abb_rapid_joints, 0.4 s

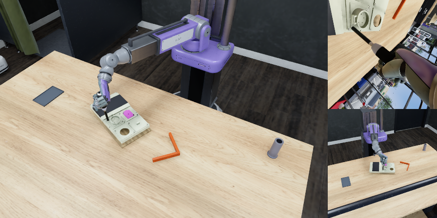R joints 15 95 152 39 -47 -143, 852 -133 192, 87 -35 -36, 21 91 -37, 0, tips 36 65 102, 19 31 74, 5 29 74, -8 26 70, -18 29 64. Torso joints 520. Base. Camera 1409 559 1021, -61 -35 -71, -50 87 1
MoveAbsJ [14.7,95.2,152.1,39.1,-47.1,-142.6], vmax, fine, tool0;
g_MoveTo 0.0;
Set_thumb [36.1,65.3,101.9];
Set_index [19.1,31.4,73.6];
Set_middle [5.5,28.6,74.2];
Set_ring [-7.7,25.9,69.8];
Set_little [-18.1,29.1,64.5];
Set_torso [519.9];
Set_base [0.0,0.0,0.0];

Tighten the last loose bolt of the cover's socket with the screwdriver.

MoveAbsJ [15.4,93.8,133.4,45.3,-43.1,-148.8], vmax, fine, tool0;
Set_thumb [34.2,69.1,99.9];
Set_index [19.9,31.5,56.8];
Set_middle [5.5,28.6,74.1];
Set_ring [-7.9,25.6,68.5];
Set_little [-15.0,30.2,61.5];
